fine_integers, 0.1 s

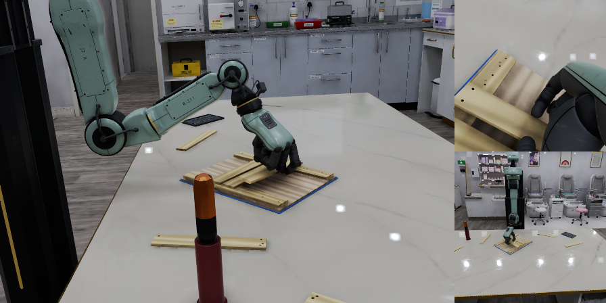R 520 -19 30, -5 20 -98, 72 -68 -17, 17, tips 23 31 129, 23 81 130, 8 54 76, -13 52 67. Base. Camera 398 -1089 445, 0 95 -32, 100 -2 -5
51985,-1851,3037,-27060,-11483,-509,1715,2265,3149,12906,2321,8143,12972,836,5404,7570,-1339,5201,6710,0,0,0

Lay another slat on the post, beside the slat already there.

51760,-2213,2490,-27063,-11248,-1045,261,2259,3809,12648,2331,7545,12757,837,5364,7574,-1337,5204,6703,0,0,0
